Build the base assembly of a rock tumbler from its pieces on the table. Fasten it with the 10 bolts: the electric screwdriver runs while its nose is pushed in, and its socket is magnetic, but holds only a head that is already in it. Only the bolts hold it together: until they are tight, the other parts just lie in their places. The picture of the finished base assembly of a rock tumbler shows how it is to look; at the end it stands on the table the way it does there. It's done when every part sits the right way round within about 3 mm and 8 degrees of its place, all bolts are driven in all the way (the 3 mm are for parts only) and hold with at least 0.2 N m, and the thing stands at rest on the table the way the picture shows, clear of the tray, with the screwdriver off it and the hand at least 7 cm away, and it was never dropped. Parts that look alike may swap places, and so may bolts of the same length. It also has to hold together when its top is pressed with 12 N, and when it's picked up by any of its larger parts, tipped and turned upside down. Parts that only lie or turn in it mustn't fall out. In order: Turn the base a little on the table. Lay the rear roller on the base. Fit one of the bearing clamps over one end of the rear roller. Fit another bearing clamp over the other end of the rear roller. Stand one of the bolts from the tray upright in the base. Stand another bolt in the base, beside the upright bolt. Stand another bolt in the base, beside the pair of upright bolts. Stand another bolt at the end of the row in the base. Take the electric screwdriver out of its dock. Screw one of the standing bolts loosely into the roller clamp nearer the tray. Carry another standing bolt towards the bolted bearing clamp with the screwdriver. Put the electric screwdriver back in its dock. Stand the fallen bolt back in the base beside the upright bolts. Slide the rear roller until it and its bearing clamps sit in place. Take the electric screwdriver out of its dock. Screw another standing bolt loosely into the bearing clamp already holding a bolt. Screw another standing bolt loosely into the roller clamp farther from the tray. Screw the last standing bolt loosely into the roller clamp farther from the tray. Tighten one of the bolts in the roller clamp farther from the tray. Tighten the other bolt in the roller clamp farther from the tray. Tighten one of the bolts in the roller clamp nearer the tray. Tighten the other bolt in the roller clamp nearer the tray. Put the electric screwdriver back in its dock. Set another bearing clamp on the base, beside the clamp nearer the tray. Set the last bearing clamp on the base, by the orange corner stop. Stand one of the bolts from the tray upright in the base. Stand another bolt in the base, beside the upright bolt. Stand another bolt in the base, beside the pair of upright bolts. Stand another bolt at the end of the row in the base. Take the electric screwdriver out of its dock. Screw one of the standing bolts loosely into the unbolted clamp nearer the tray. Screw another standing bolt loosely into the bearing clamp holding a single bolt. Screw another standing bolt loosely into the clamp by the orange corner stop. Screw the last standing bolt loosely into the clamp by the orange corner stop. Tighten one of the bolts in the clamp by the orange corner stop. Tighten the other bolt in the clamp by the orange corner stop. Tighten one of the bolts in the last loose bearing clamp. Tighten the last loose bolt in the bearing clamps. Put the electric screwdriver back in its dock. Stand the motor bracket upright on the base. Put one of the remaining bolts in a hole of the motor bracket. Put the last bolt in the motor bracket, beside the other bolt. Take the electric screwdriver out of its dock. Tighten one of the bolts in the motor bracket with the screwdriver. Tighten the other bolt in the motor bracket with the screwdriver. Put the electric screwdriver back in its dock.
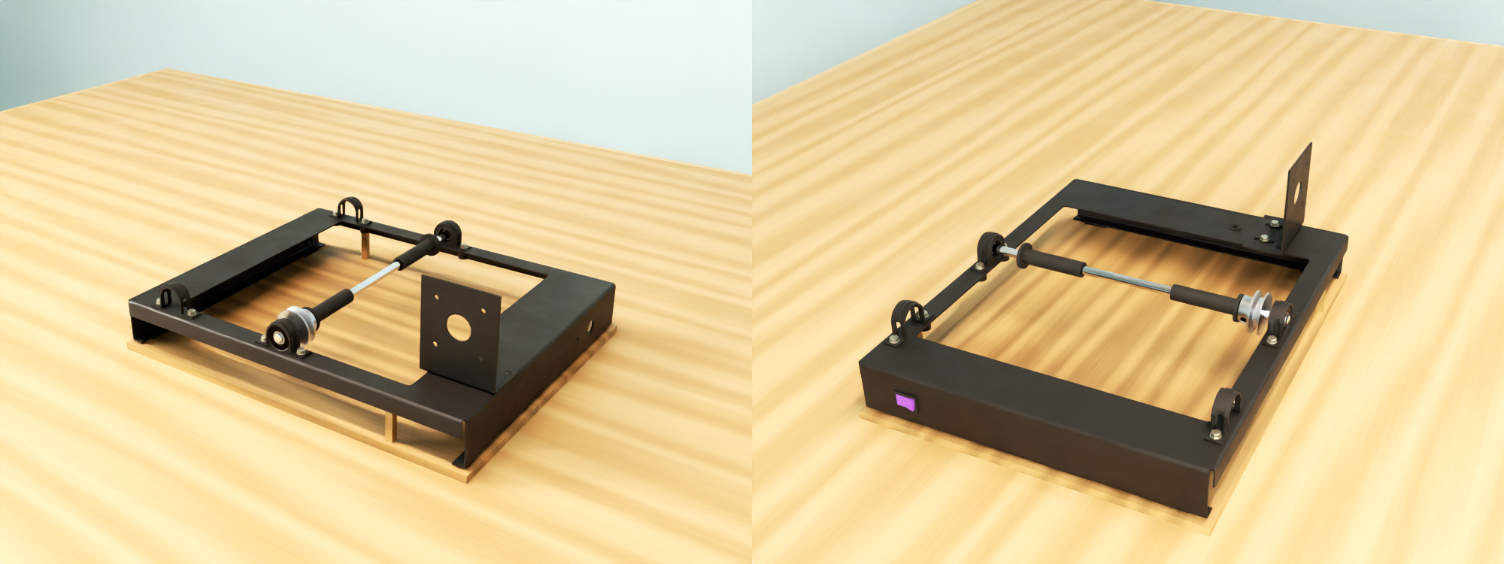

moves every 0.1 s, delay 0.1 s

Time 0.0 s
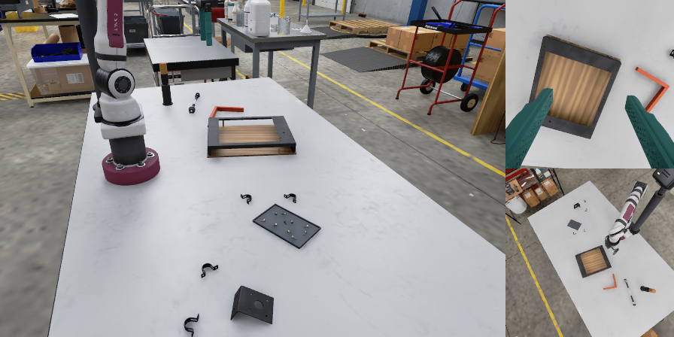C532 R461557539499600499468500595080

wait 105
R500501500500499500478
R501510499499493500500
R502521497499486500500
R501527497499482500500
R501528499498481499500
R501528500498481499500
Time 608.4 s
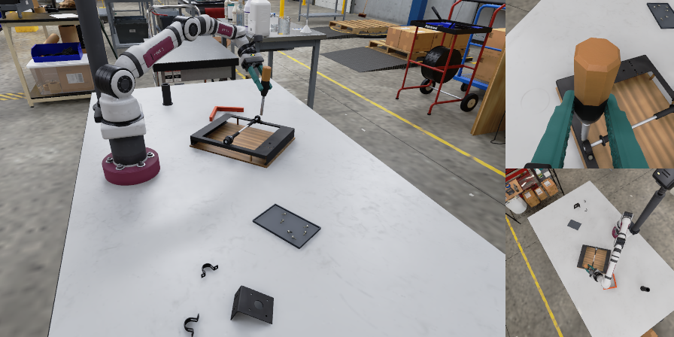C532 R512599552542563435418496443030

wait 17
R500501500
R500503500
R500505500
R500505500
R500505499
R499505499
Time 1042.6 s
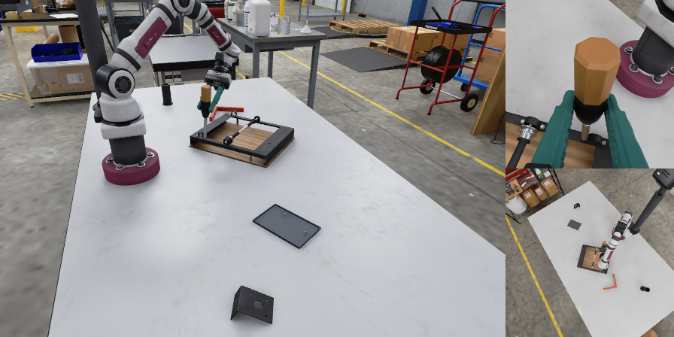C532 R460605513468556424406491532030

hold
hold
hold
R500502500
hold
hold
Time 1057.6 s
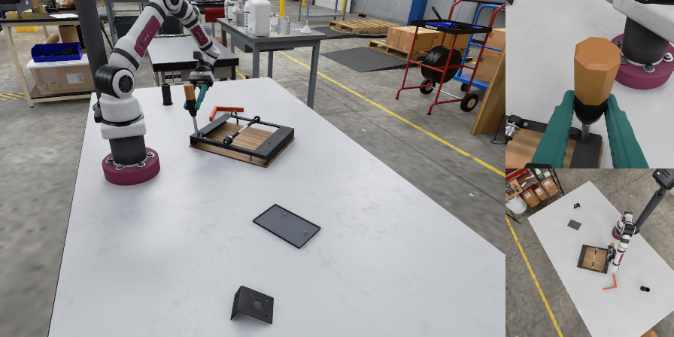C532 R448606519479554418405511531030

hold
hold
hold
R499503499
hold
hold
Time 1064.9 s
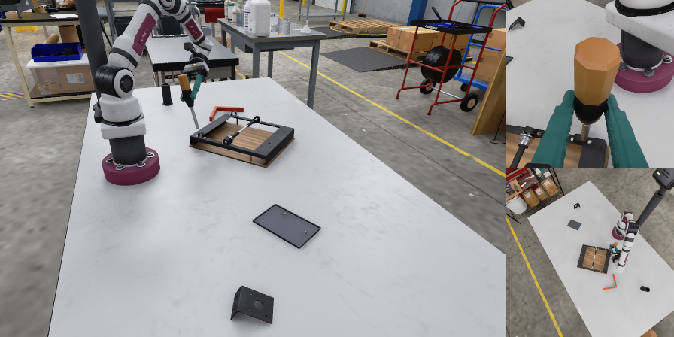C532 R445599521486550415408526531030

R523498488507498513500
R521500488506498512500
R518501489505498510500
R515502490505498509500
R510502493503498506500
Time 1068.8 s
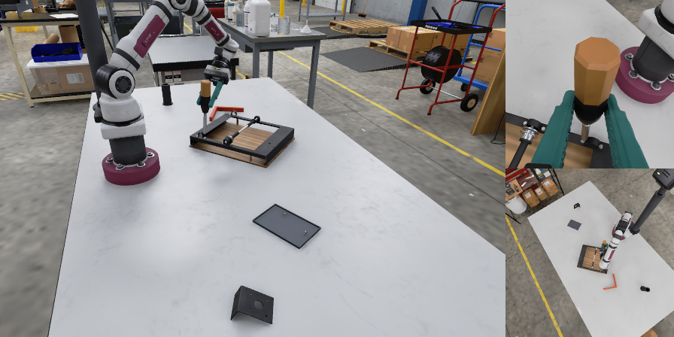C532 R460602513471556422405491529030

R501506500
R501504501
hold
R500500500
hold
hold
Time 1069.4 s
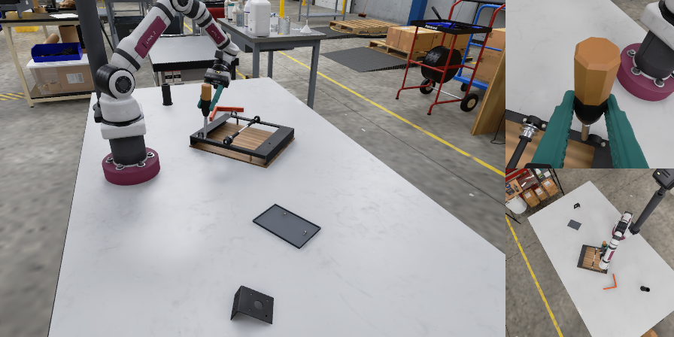C532 R460604513471556423405491529030

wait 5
R500500500
R500501500
R500502500
R500503500
R500503500
R500503500
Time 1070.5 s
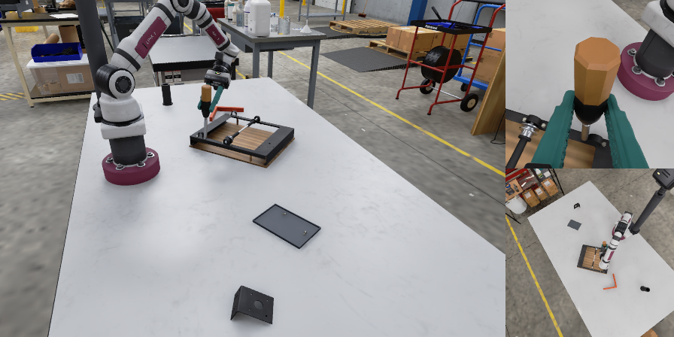C532 R460605513471556423405491529030

R500503501
hold
hold
R500502500
hold
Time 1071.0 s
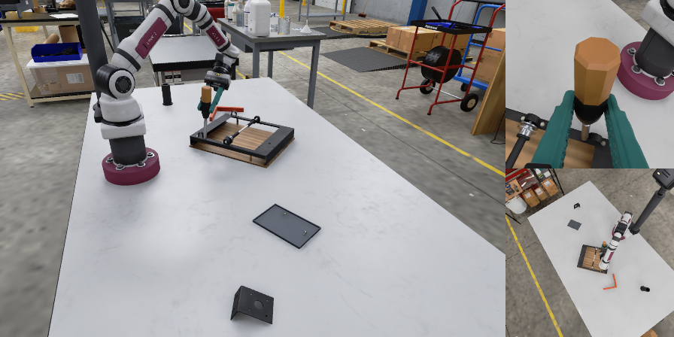C532 R460606513471556422405490529030

hold
R500502499
hold
hold
R501502500
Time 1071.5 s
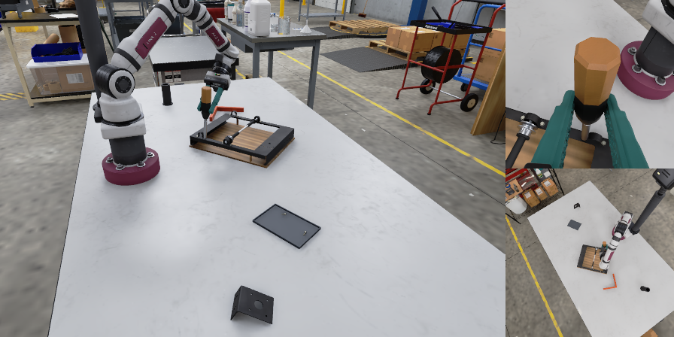C532 R460606513471556423405490528030

hold
hold
R500502499
hold
hold
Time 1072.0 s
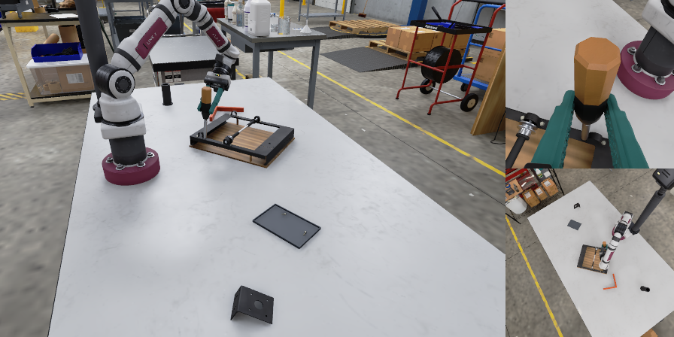C532 R460607513471556423405490529030

R501502500
hold
hold
R500503499
hold
hold
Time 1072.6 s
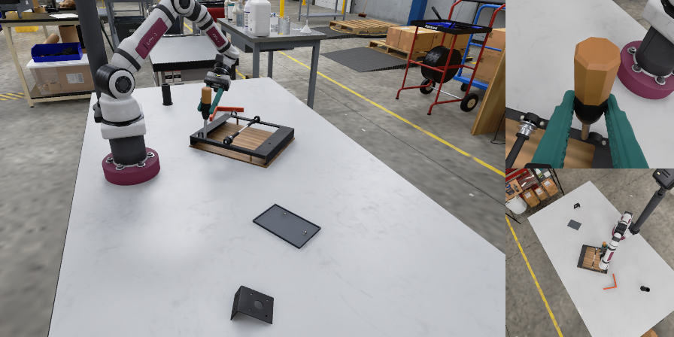C532 R460607513470556423405490529030

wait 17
R501500500
R500498500
R500497499
R501498499
R504500498502500503500
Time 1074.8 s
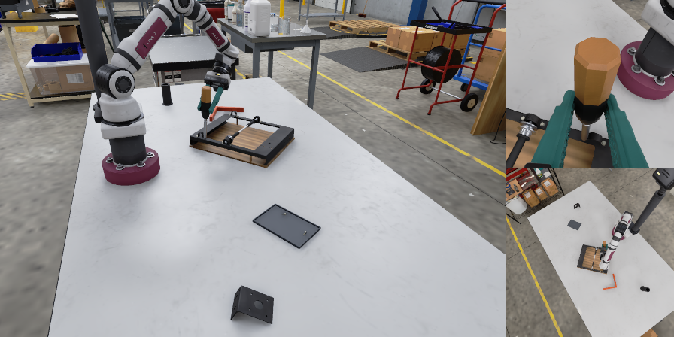C532 R460606513471556423405490529030

R508500496503500507500
R509500495504500508500
R509501495504499508500
R508501496504499507500
R508501496504499508500
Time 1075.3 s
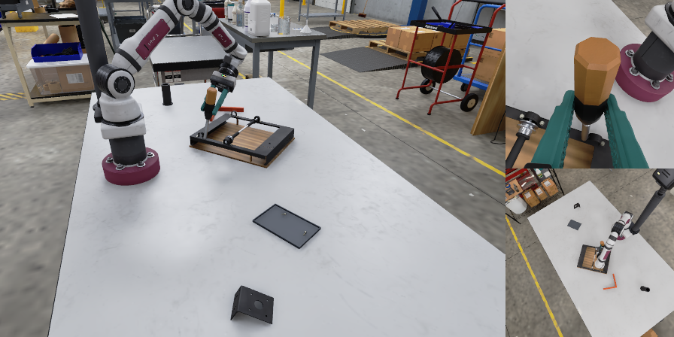C532 R463606511463557427407477528030

R509502496505499508500
R508502496504499508500
R506498497503500504500
R504495498501500501500
R502495499
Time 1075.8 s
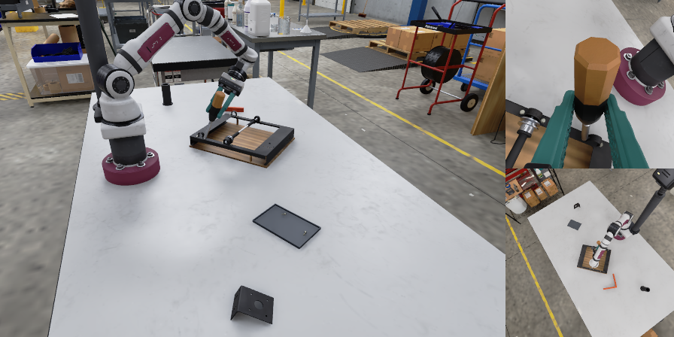C532 R467607509456557431411462526030

hold
hold
hold
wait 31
R500495501500499500500
R500490502500497500500
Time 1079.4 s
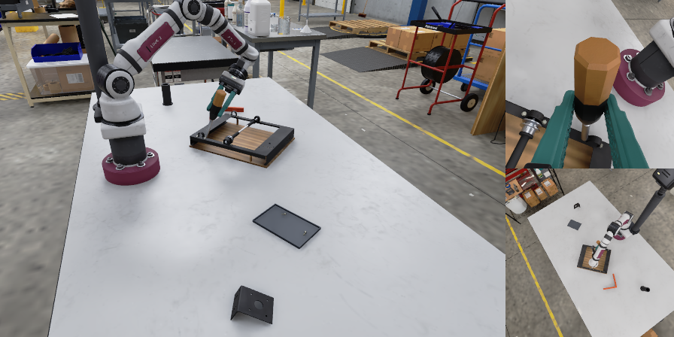C532 R468606509456557431411462526030

R498487506500494500500
R496488510500490500500
R494490515501486499500
R492491517501484499500
R490491520501483499500
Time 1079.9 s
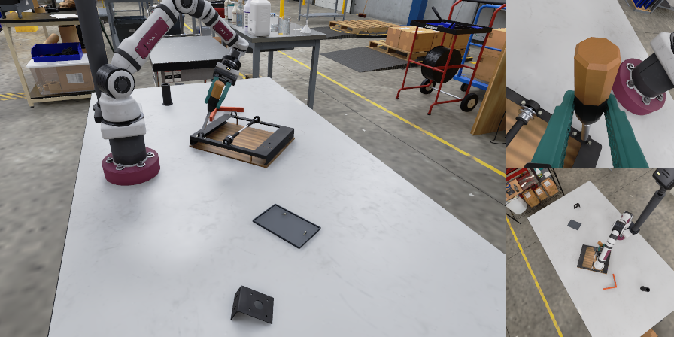C532 R466600514470558425408463509030

R489491521501482499500
R489490521501482499500
R488490521502482499500
R488491521502482499500
R489492521502482499500
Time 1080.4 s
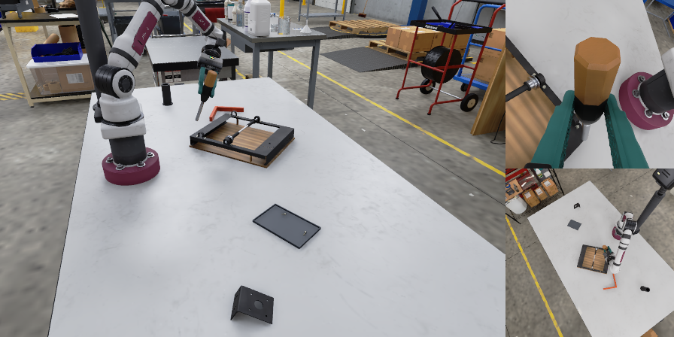C532 R460595525498561421409466476030

R489494521502482499500
R488494521502482499500
R487494522503482499500
R487493524503482499500
R487493525503482499500
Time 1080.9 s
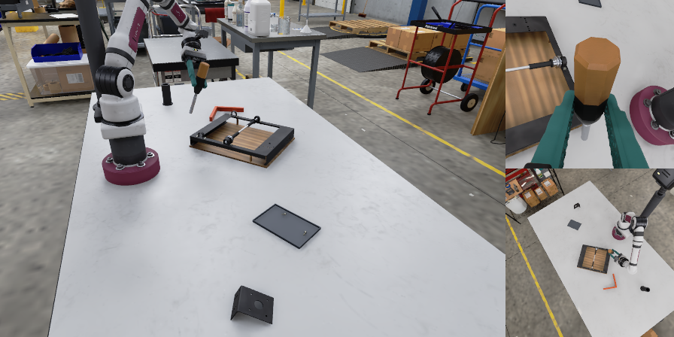C532 R453592537526564427422469445030

R487494525503482499500
R487495525503482499500
R487494526503482500500
R486494527504482500500
R485494528504482499500
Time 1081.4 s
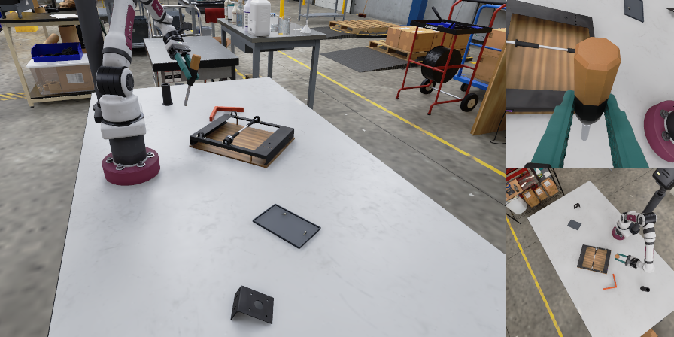C532 R446589550549566444445474421030

R485494530504482498500
R484493533504482499500
R483493535504482499500
R482493535504482499500
R482494536504482499500
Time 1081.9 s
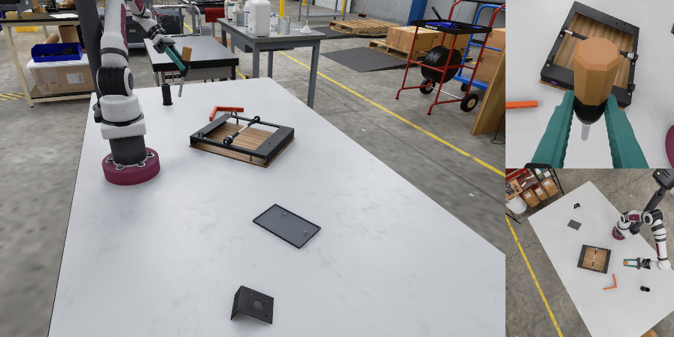C532 R437586567566568468473481405030

R481495536504482498500
R480495537505482498500
R478494539505481498500
R476494542505481498500
R474495545505482498500
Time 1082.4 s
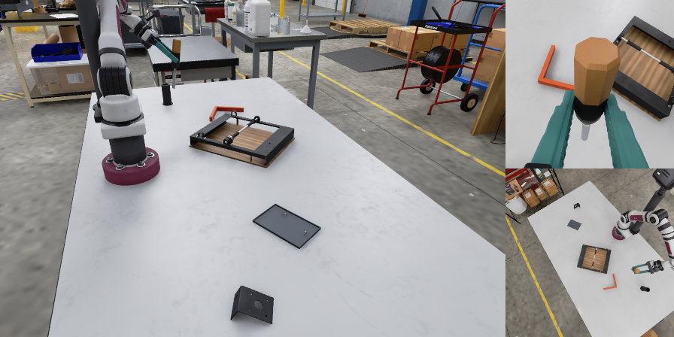C532 R426583587574567497506488401030

R475496547505482498500
R476498547505482497500
R477499548506483497500
R476499548506483497500
R476499545505484497500
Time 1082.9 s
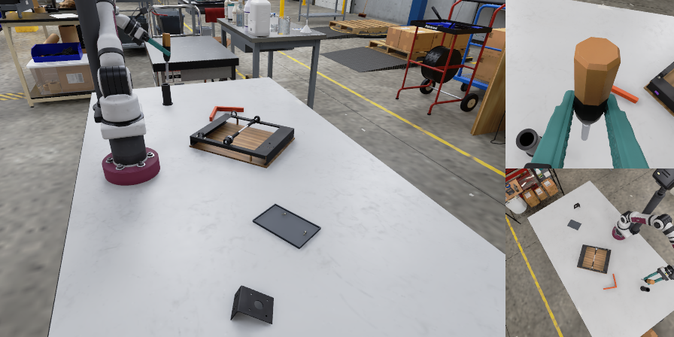C532 R412582611574562525536495407030

R477500542505485497500
R483503535505488497500
R488506528504491497500
R492509519502494498500
R496512512
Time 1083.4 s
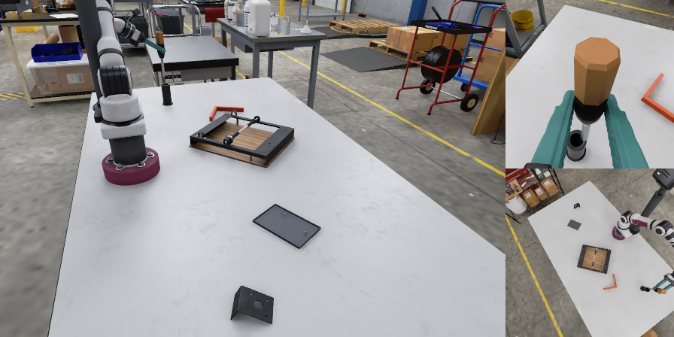C532 R402584629570556544554499416030

R499510506501498500500
hold
hold
hold
R500499500
hold
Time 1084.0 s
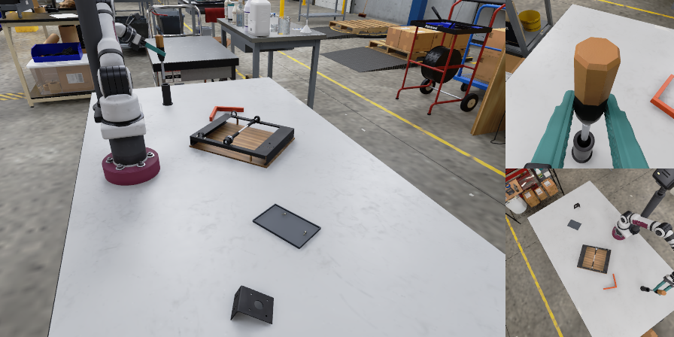C532 R402587632569556547556500417030

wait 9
R501504500
R502511500
R502515500
R501515500
R500517500
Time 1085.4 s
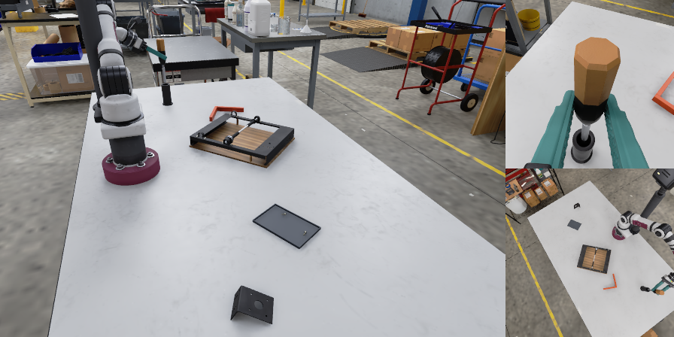C532 R402592632569555547556500417030

R500522500
R500526500
R500528499
R499527499
R499524500
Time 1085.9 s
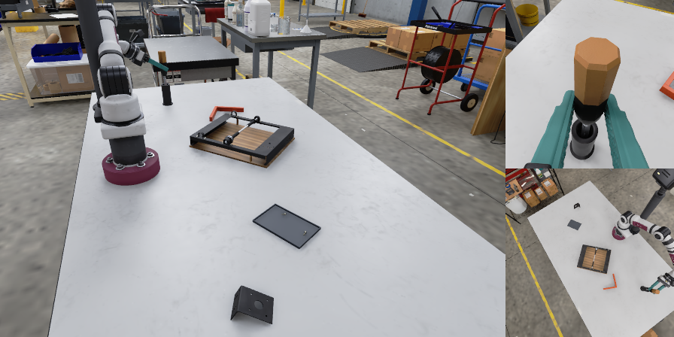C532 R402605632569555547556500417030

R500521500
R500517500
R500513500
R500509500
R500505499
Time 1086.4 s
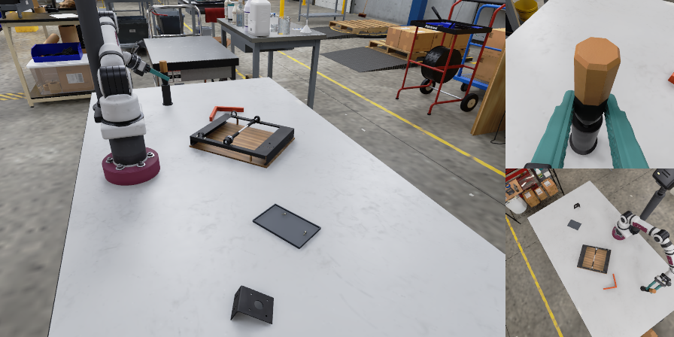C532 R402615632569556547556500417030

R499502499
R500501500
hold
hold
hold
hold
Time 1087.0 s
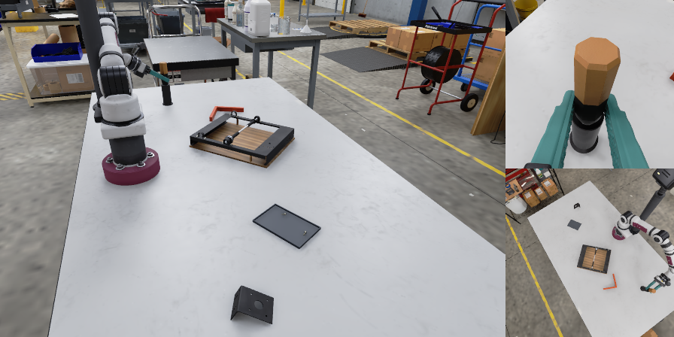C532 R402616632569556547556500417030

R500500500501501500520
hold
R501500500500500499500
hold
hold
hold
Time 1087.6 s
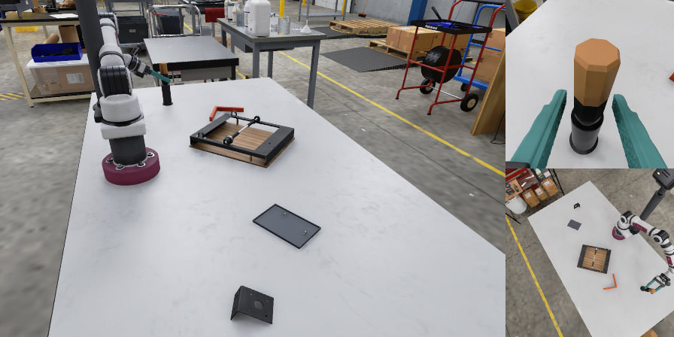C532 R402616632569555547556500417050

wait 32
R500495500
R499486500
R499475500
R499466500
R500459499500501501500
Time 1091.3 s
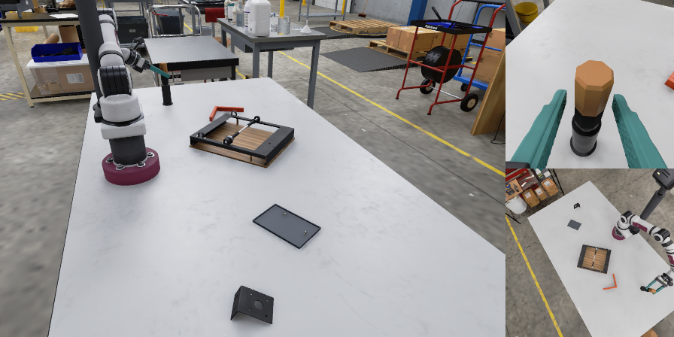C532 R402608632569555547556500417050

R502455497501502502500
R508455495503504503500
R516459490505507505500
R521466486507510507530
R525473483509513509500
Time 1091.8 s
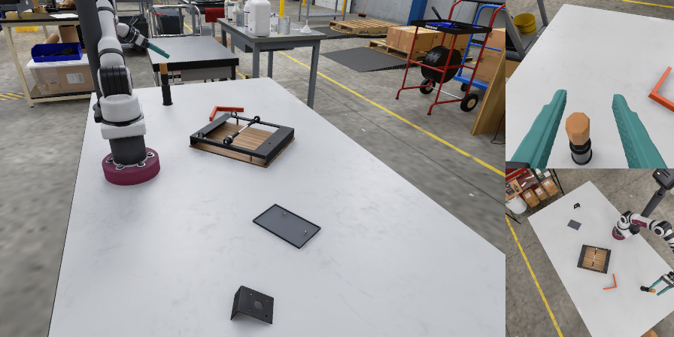C532 R406586629569557545550508414050

R526478481509514510500
R527481479508515510500
R528485478508516509500
R528490476508516509500
R527492474508516509500
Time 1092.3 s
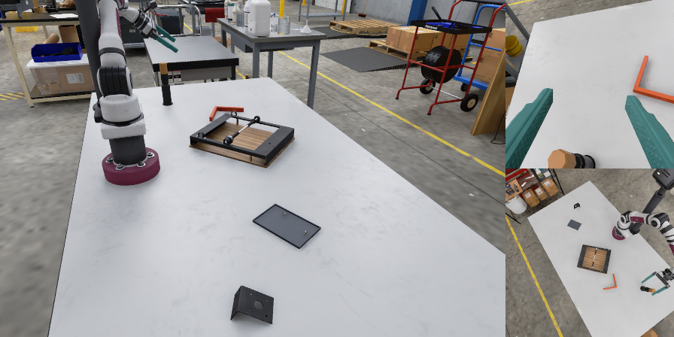C532 R421575618568563537523529407080

R526493473507516508500
R527495474507517508500
R527497475507517508500
R527499475506517508500
R527500475506517507500
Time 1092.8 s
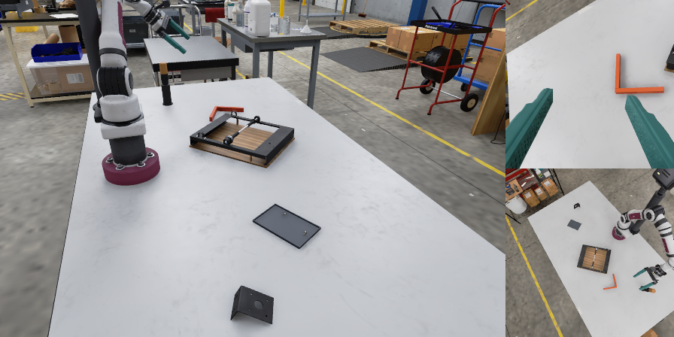C532 R434572605567569527491544410080

R526500475506518507500
R525501474506518507500
R524502473506518506500
R523503472506518506500
R522504472506518506500
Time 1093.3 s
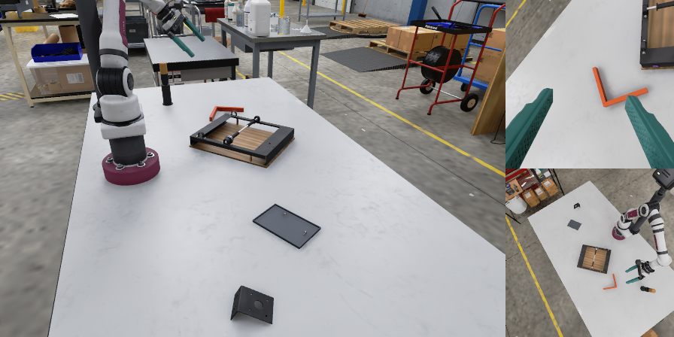C532 R448573591564575515459550424080

R521505472506518505500
R519505472506518505500
R518503472505518505500
R518501473505518504500
R519501473505518504500
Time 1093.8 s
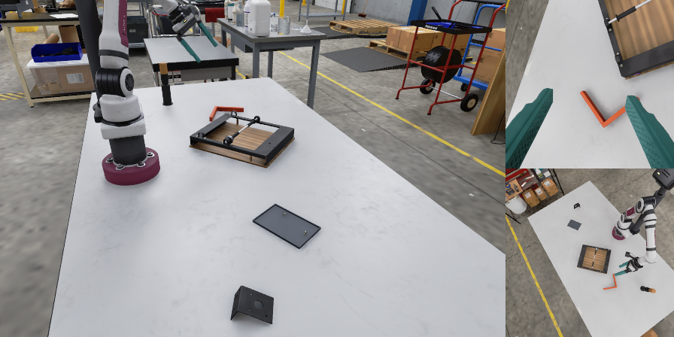C532 R458574576559580504432552448080

R519501473506518504500
R519501473506518503500
R518501474505518503500
R516502474505519503500
R515503474505519502500
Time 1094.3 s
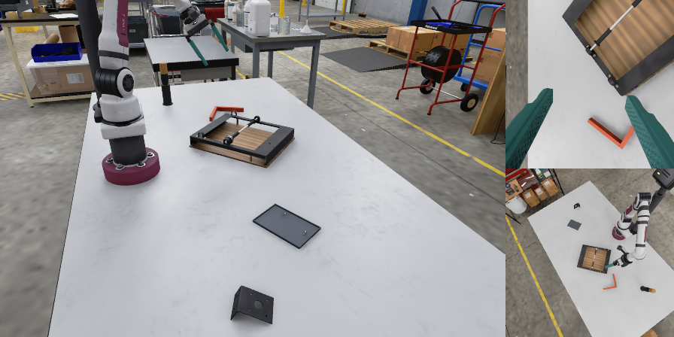C532 R467575563554584495418551476080

R513503474505518502500
R513503473505518502500
R514503473505519502500
R515503473505519502500
R515502473505519502500
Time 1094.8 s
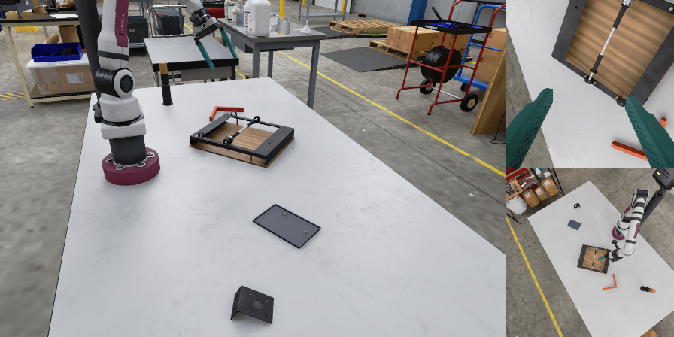C532 R476577548546588486413547514080

R514502474505518501500
R512503475505518501500
R511504474504519501500
R511503474504519501500
R511503474504519500500
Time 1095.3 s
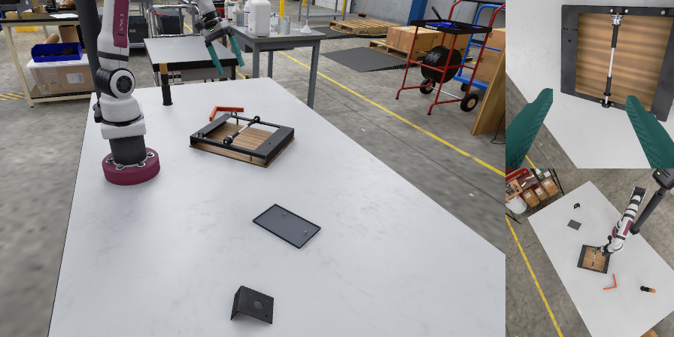C532 R483578534537591481422542547080

R512503475505518500500
R512504476505518500500
R511503475504519500500
R509502474504519500500
R509501474504519500500
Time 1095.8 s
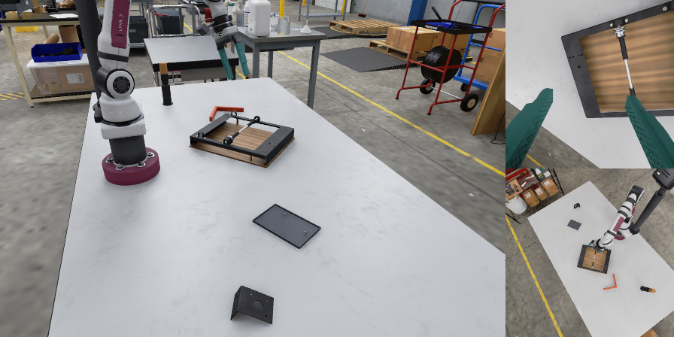C532 R489580521529593478443536574080

R509501474504519500500
R509502474504518500500
R508503475504518499500
R507502475504519499500
R507502475503519499500
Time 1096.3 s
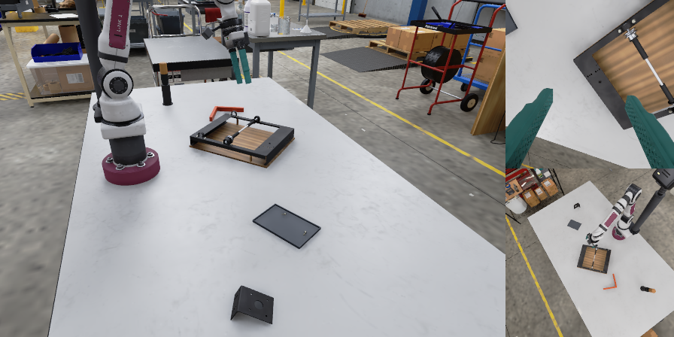C532 R493581507522595478472528592080

R508502475503519499500
R508503475504518499500
R507503474504518499500
R507504474503519499500
R507504474503519499500
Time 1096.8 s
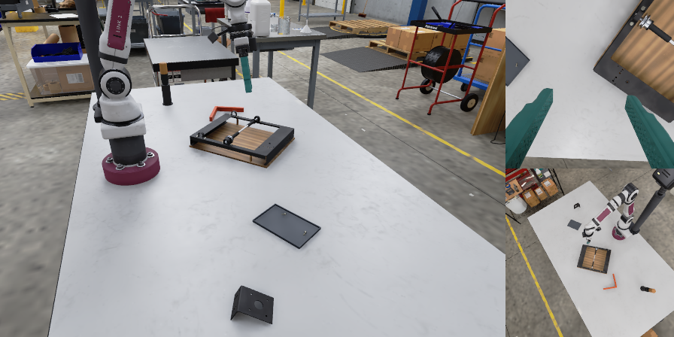C532 R497583493515597479505521598080

R506504474503518498500
R505503474503518498500
R505503474503519499500
R506502474504519499500
R506502474504519498500
